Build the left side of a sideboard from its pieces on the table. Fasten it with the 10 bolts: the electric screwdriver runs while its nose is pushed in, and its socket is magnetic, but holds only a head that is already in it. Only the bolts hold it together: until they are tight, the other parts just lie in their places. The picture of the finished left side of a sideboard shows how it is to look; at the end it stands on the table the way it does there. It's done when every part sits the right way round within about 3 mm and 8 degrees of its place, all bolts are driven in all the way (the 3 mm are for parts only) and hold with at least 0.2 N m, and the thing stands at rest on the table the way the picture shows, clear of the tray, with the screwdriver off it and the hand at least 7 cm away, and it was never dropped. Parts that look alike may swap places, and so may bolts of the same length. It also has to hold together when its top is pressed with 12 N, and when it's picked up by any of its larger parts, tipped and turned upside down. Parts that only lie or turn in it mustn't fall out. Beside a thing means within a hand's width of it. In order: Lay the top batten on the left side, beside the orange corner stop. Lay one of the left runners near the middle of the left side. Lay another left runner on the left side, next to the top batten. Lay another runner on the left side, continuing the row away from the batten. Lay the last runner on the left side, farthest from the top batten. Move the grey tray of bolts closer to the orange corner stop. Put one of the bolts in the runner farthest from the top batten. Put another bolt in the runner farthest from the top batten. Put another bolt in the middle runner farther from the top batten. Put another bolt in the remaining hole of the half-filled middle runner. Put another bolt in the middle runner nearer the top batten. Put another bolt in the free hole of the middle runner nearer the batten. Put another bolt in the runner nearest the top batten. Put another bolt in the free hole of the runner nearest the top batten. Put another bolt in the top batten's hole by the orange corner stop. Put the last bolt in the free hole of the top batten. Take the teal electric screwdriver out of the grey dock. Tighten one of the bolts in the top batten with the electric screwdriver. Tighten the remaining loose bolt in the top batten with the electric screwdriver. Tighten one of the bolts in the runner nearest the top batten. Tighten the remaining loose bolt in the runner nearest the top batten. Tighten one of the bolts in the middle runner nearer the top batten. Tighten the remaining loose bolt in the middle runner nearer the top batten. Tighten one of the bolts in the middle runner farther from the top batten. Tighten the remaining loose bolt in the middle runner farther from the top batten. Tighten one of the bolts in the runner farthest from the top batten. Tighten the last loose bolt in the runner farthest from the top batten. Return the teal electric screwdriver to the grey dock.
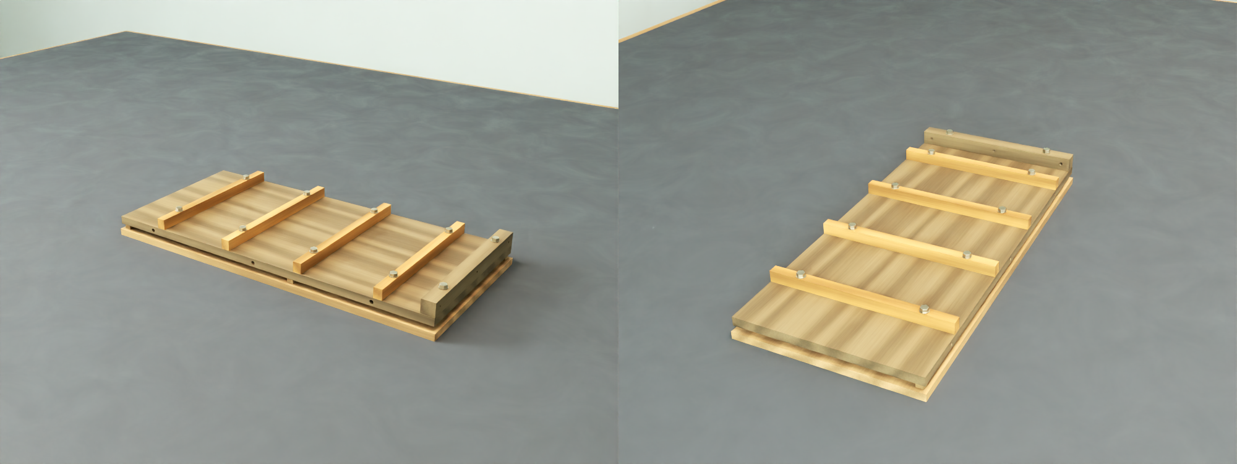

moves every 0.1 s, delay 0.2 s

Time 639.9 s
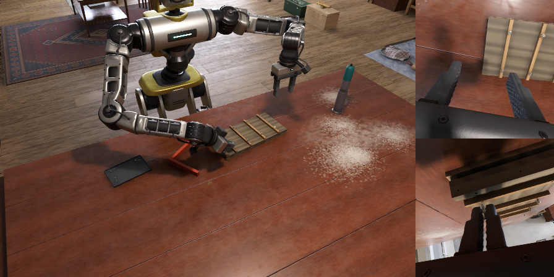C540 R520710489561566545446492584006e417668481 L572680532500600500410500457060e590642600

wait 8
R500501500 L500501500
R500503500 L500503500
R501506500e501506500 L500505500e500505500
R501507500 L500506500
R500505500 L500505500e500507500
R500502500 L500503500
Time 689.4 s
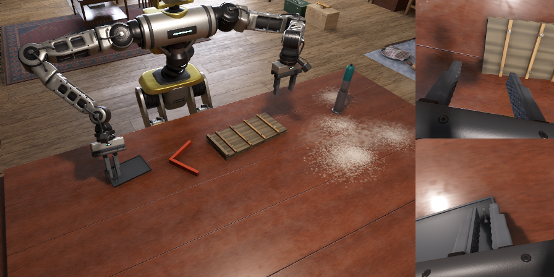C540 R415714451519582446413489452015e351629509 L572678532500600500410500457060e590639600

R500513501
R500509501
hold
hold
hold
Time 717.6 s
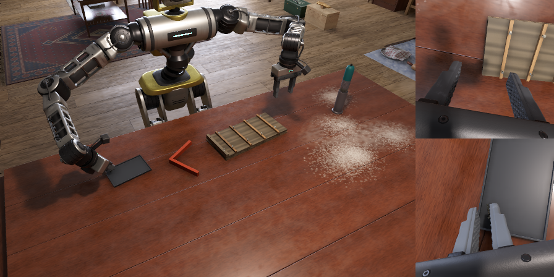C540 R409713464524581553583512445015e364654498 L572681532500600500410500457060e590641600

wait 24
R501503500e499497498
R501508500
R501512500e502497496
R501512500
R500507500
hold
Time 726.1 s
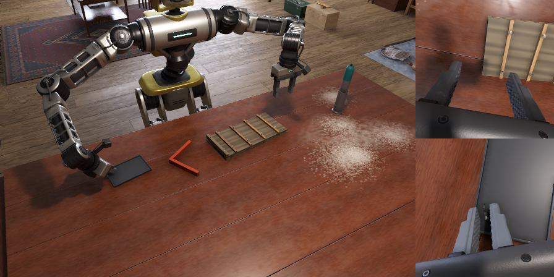C540 R409718464524581553583511445015e364652497 L572681532500600500410500457060e590641600

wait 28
R500501501
R500497501
R502492501500502501500
R506485502502506503500
R512481505504512506500
R520480509506520510500
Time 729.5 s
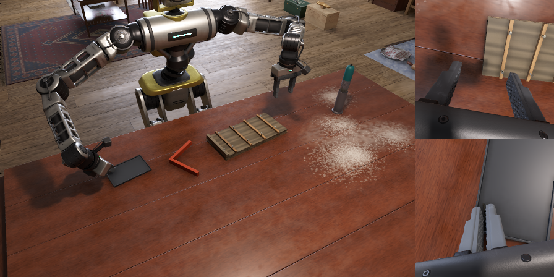C540 R409716465524581553582512444006e364651497 L572681532500600500410501457060e590641600

R528481512508527513500
R533483514510532515500
R535486515512535516500
R536488515513536516500
R536489514514536516500
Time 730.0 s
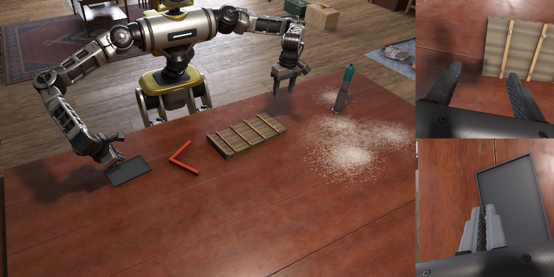C540 R421706470529580552549534420006e362649497 L572681532500600500410501457060e590641600

R536491514515536516500
R536492514515535516500
R536493514516535516500e507503493
R536494514517535516500
R536495515518534515500
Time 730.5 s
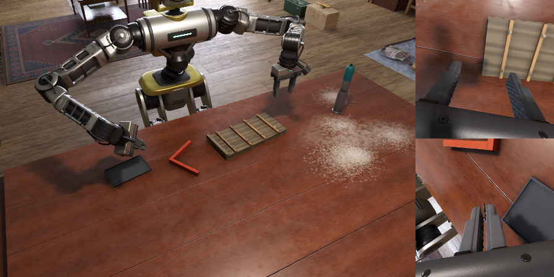C540 R441701478540577550480560423006e364650496 L572681532500600500410501457060e590641600

R536497516518534515500
R536498516519534515500
R536499516520534515500
R535501515521533514500
R535501515521533514500
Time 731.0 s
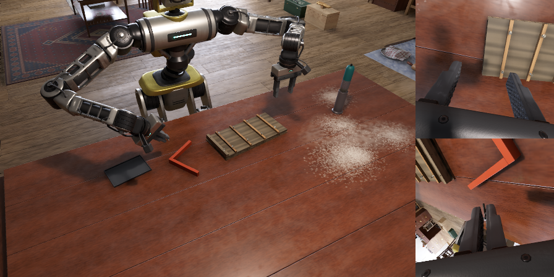C540 R463698487549573547424562483006e371655491 L572681532500600500410501457060e590642600

R535501515522532514500
R535503515522532514500
R535505515523532513500
R533508515522530512500
R529511512520526511500
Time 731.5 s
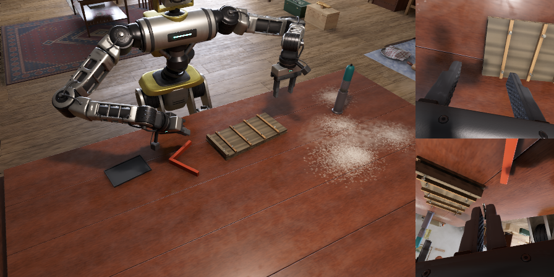C540 R482700495558569544421533552006e381662488 L572681532500600500410501457060e590642600

R523513508516521509500
R516513506511514506500
R509511503506508503500
R503509501
R500506500501501500500e499499500
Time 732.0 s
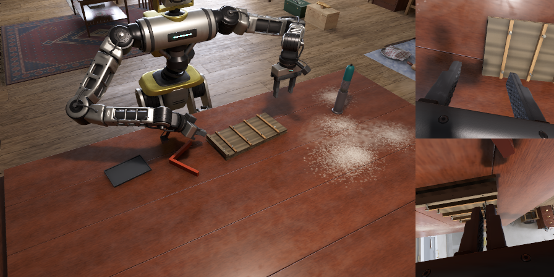C540 R495706500563566541445501584006e389669488 L572681532500600500410501457060e590642600

hold
hold
hold
hold
hold
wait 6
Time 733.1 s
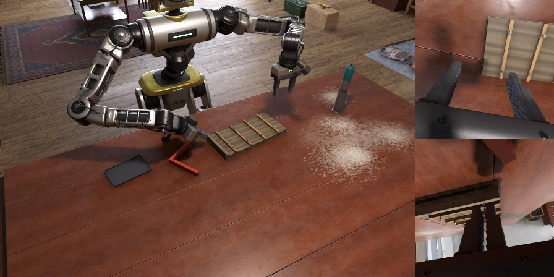C540 R495708500564566541447499585006e388668488 L572681532500600500410500457060e590642600

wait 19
R503501502
R509503506501500501500
R512504508501500502500
R509503506e510507501
hold
hold
R500500500501500500500
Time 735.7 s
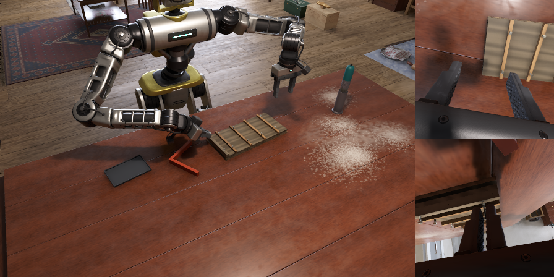C540 R499709503562566541447498584006e393671488 L572681532500600500410500457060e590642600

hold
hold
hold
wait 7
R500502500 L500502500
R500504500 L500505500
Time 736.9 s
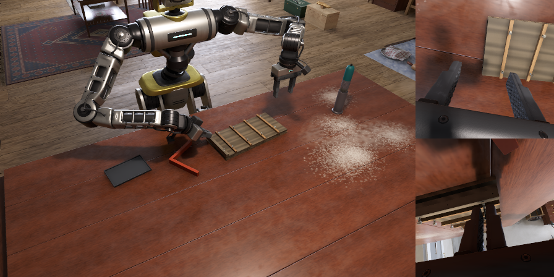C540 R499709503562566542447497584006e393671488 L572681532500600500410500457060e590642600

R500506500e500507500 L500507500e500507500
R500507500 L500506500
R500505500 L500504500
hold
hold
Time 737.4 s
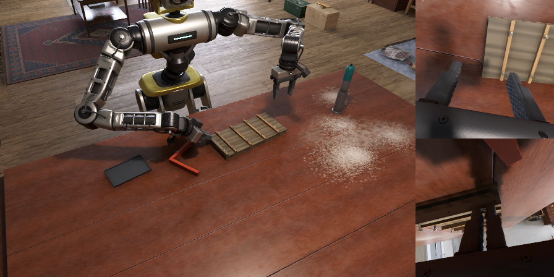C540 R499712503562566542447497584006e393673488 L572684532500600500410500457060e590644600

hold
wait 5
R500500500500500500514
R500500500500500500505
hold
hold
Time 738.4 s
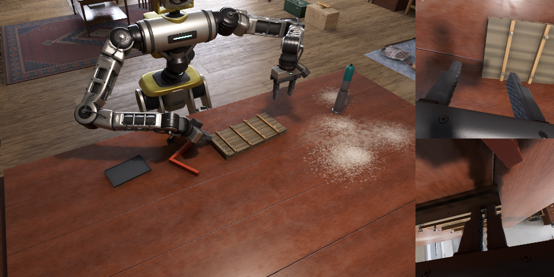C540 R499712503562566542447497584018e393674488 L572684532500600500410500457060e590644600

hold
hold
hold
hold
hold
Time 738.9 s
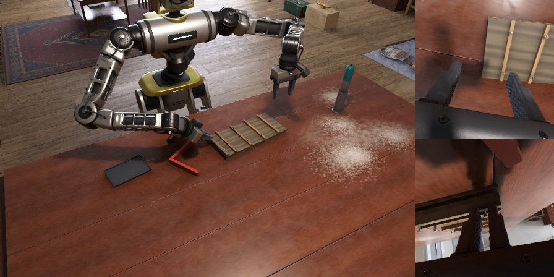C540 R499712503562566542447497584011e393674488 L572684532500600500410500457060e590644600

hold
hold
hold
hold
hold
